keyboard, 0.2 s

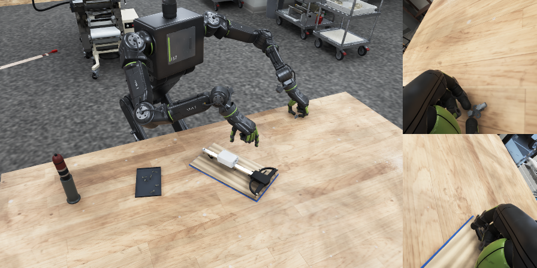R 177 806 975, 2 100 -2, 95 -2 -31, 57, tips 15 -2 125, 15 96 126, 6 43 74, -10 41 66, -22 39 59. L 481 909 1300, 0 100 0, -85 0 52, 4, tips 18 -33 106, 18 -61 108, 6 -43 74, -10 -40 66, -21 -39 59. Base. Camera 907, 0 62 79, 100 -1 0

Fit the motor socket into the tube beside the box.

L> f1
